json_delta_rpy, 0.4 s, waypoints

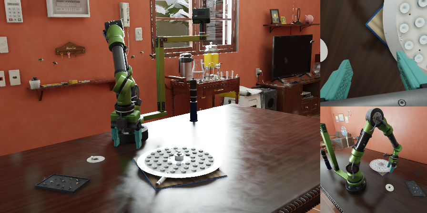R 281 -188 849, -11 10 -99, 81 59 -3, 75. Camera 1256 -786 1228, -77 60 -21, 62 79 -3

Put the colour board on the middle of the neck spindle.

{"arm": {"position": {"x": -135.4, "y": -56.8, "z": -31.4}, "rotation": {"roll": -6.1, "pitch": -6.7, "yaw": -19.5}, "grip": 0.89}}
